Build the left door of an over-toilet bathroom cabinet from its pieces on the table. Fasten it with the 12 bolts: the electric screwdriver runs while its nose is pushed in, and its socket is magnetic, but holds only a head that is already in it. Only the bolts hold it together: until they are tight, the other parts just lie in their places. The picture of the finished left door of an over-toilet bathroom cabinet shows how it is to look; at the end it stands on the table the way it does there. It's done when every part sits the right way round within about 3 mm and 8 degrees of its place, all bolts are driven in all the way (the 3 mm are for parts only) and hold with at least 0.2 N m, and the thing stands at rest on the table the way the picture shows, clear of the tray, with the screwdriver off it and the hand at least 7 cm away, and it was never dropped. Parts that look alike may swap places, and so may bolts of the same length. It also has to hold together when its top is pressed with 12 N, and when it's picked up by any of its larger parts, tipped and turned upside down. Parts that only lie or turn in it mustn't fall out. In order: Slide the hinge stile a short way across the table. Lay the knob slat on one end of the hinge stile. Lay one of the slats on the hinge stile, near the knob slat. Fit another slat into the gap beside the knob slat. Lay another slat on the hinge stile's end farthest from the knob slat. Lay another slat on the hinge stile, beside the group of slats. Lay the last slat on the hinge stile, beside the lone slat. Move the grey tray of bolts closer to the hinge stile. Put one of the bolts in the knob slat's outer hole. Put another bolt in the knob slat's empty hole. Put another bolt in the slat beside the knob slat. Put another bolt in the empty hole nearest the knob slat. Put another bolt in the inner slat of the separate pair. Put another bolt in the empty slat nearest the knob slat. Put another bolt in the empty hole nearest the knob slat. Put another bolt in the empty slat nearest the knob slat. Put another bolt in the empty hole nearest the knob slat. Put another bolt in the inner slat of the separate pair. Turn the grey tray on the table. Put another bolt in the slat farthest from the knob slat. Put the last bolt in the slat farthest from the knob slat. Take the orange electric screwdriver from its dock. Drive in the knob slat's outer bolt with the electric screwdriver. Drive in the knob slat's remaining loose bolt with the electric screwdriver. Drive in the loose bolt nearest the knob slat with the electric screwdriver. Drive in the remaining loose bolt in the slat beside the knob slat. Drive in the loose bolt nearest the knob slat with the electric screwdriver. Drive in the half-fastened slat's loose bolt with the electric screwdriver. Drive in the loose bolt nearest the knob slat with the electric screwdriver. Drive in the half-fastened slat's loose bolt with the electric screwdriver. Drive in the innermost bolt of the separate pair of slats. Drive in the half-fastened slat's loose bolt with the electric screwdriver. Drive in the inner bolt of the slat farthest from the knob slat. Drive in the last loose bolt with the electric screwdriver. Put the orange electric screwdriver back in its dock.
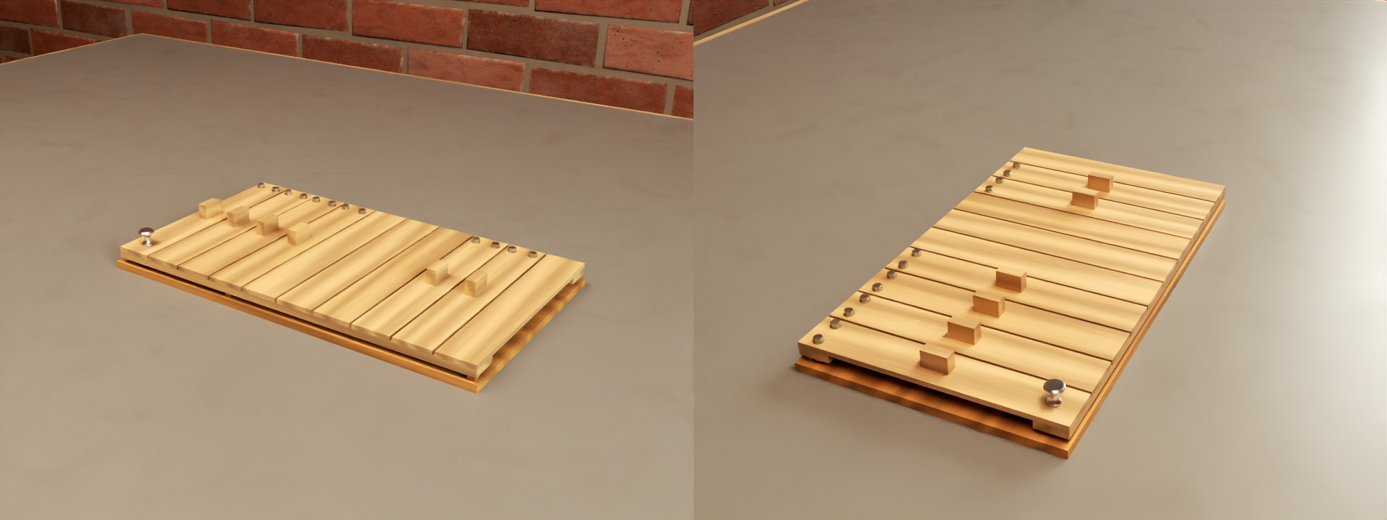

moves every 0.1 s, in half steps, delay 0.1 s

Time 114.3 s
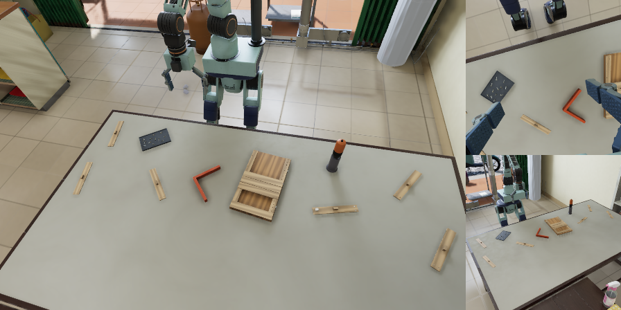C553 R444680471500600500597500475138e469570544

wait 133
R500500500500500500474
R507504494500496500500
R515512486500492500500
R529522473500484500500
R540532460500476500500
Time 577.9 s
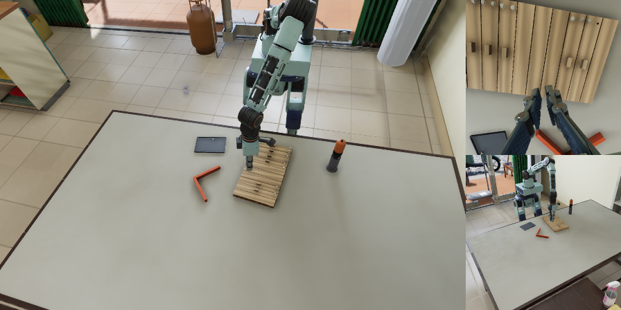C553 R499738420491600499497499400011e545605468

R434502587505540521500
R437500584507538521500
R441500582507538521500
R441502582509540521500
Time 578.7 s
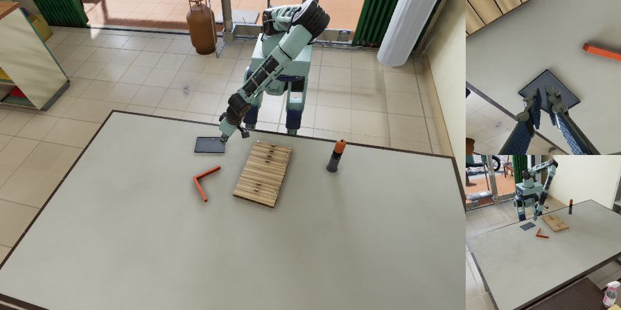C553 R473739454469593521444500417011e554612465

R448506559511530514500
R459510546511522510500
R470512532508516506500
R484510518
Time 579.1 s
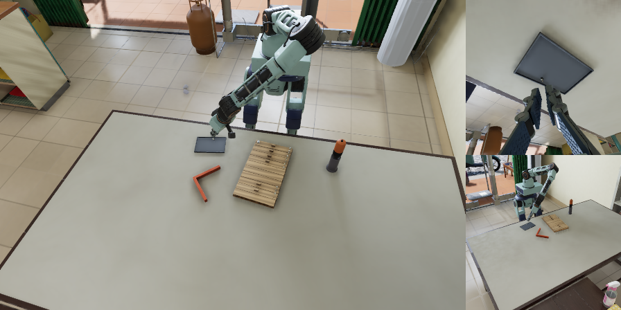C553 R462741466467588535427501431011e552624459

R492508510500504502500
R499504502500502502500
hold
hold
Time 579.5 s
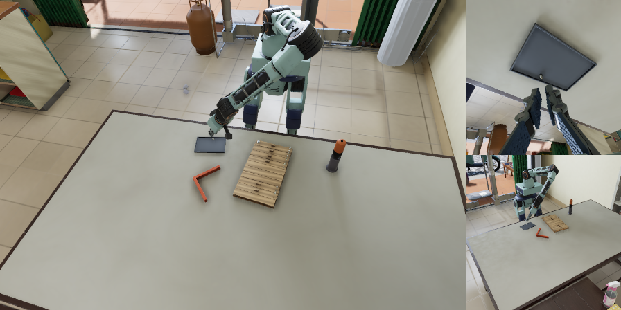C553 R461742467467587537426500433011e551626459

hold
R500500500
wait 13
R500502500502500501500
R500504500507500504500
R500510498517500510500
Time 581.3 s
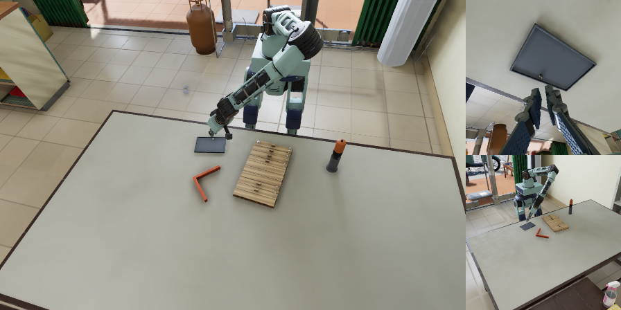C553 R461742467467587537426500433011e552627459

R500516498524500517500
R501522498530500522500
R500524498533500525500
R500528498530500524500
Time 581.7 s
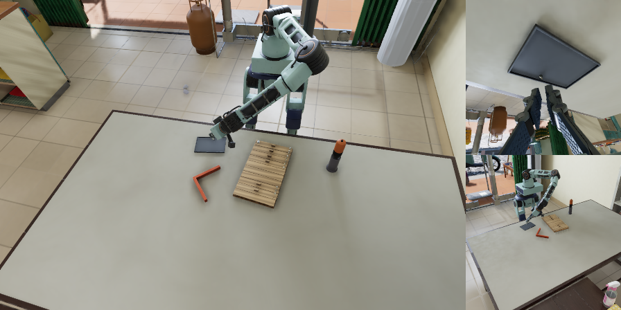C553 R461745467458575551426503433011e560644457

R498528499525500521500
R498524500517500512500
R498518500510500506500
R498512500
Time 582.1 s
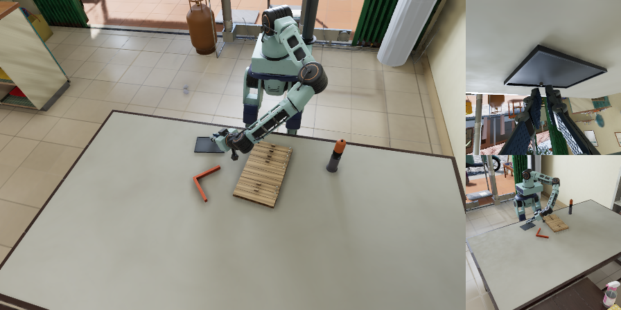C553 R460751467448556564425506434011e563666459

R498506499500500502500
R500504500
hold
R500502500500500498500
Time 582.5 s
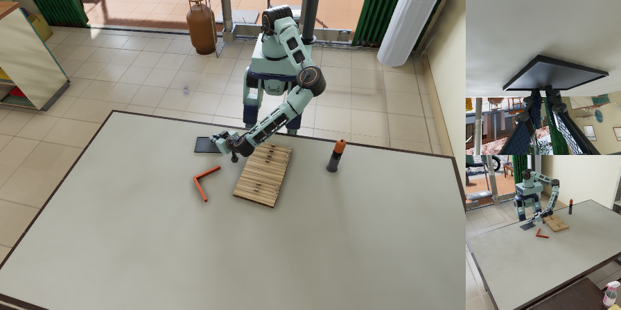C553 R460753467447555565425505435011e563667459

hold
hold
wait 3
R500504500500500500489
hold
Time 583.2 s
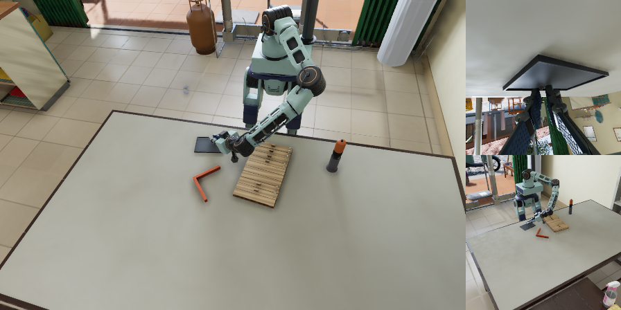C553 R460753467447555565425505435011e563667459

hold
R502502501
hold
hold
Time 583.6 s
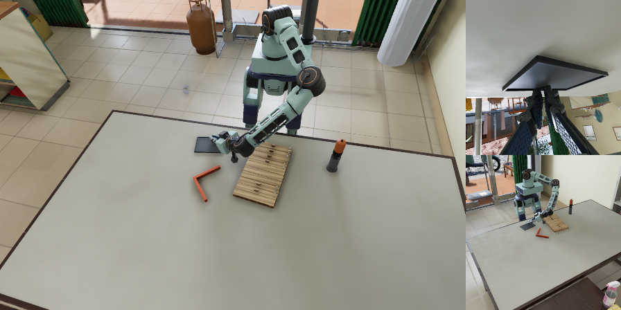C553 R460753467447554565425505435006e563667459

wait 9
R500500500
R502494500
R502482500
R501468498
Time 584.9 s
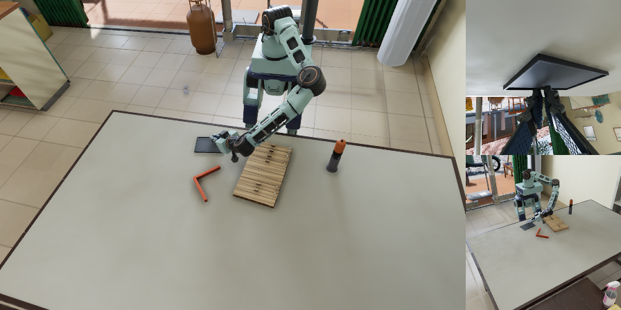C553 R460752467447555565425505435006e563667459

R504460493497498497500
R512456481494492493500e528456504
R523460468491484490500
R542470451489476486500
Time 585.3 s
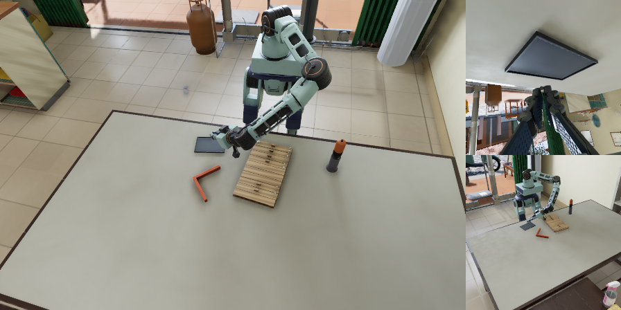C553 R462743464447559560428506431006e566659459

R553480436483470481500
R557486429482466475500
R558490423483464471500
R558494421485464471500
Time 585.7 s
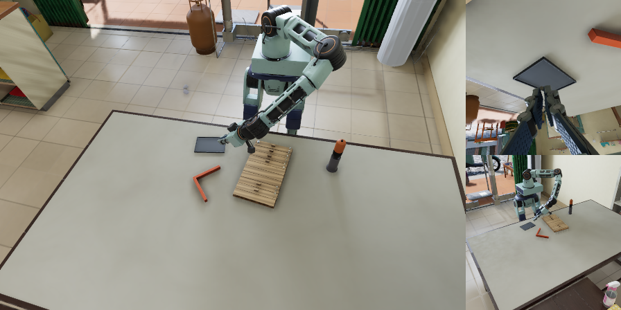C553 R474738450445574539448506415006e575642463

R561498418485462469500
R565500419486462468500
R565498417488462468500
R561498418492464465500
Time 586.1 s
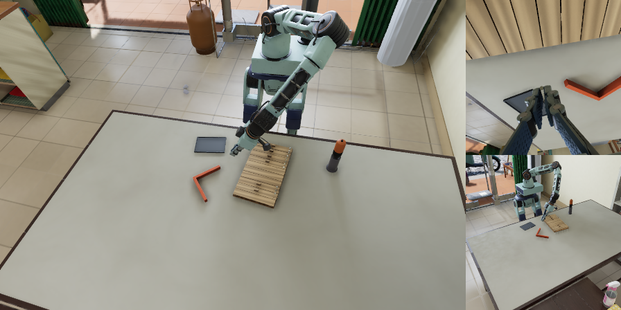C553 R488738432456588516475506403006e573623466

R561498418494464464500
R559500418496464464500
R558500413498462464500
R556504413500464463500
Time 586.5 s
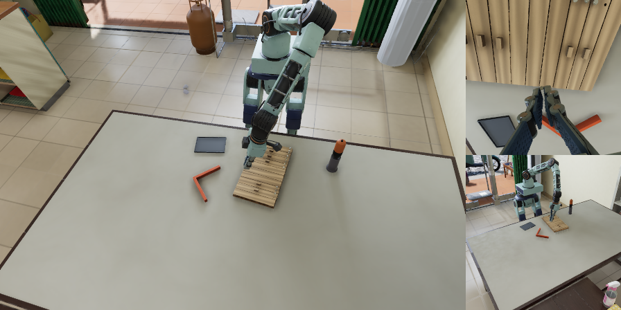C553 R502737414478597503505505400006e560612466

R553508412502464465500
R552508408504464466500
R549508413507466468500
R544512426505472470500
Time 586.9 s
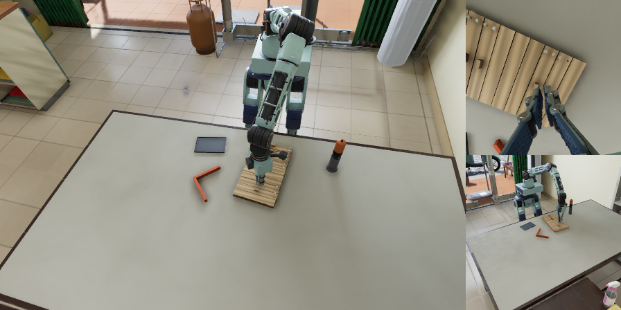C553 R514737394502600504533503406006e544618461

R534520445505478476500
R525524465505484485500
R516526482504492491500
R509522494
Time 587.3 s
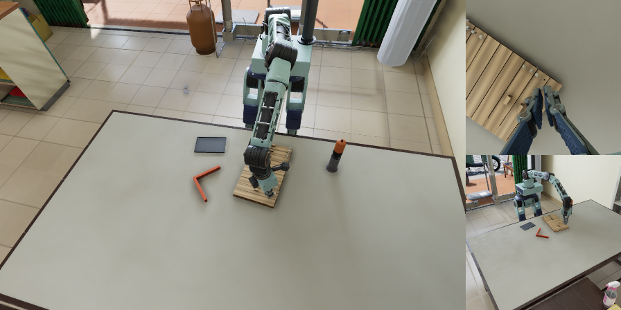C553 R521741383517598510548501412006e531641455

R502514500500500498500
hold
R500502500
hold
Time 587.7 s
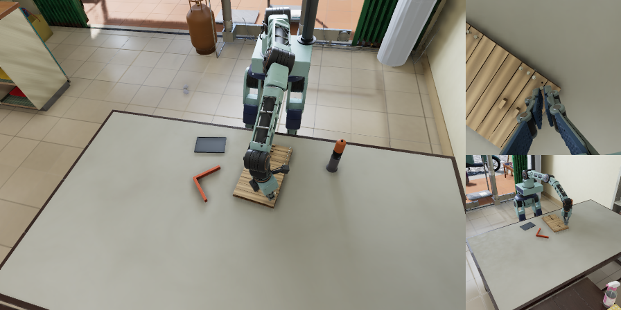C553 R522743383518598509548500412006e531643455

hold
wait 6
R504504501
R507508504
R509510504
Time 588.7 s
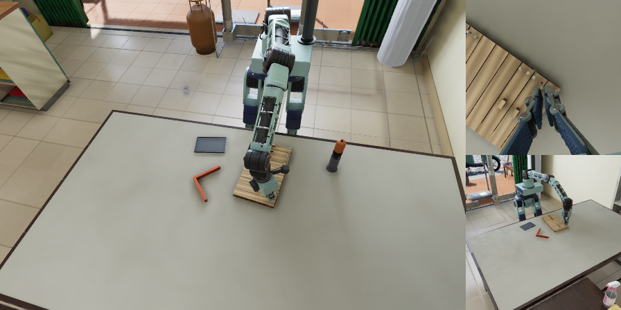C553 R522743383518598510548500412006e531643455

R509508502
R506508501
R502508500
R500508500
